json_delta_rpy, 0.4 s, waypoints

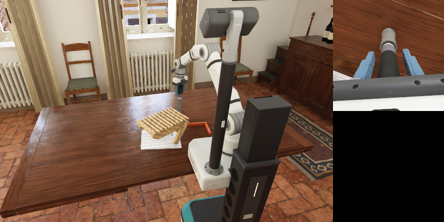R 663 144 157, 0 0 -100, 47 -88 0, 52. Base. Camera -795 508 874, 85 -15 -50, -18 -98 0

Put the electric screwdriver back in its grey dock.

{"arm": {"position": {"x": 0.0, "y": 0.0, "z": 9.4}, "rotation": {"roll": 0.0, "pitch": -0.1, "yaw": 0.0}}, "base": {"forward": -0.1, "left": 0.0, "turn_left": 0.0}}
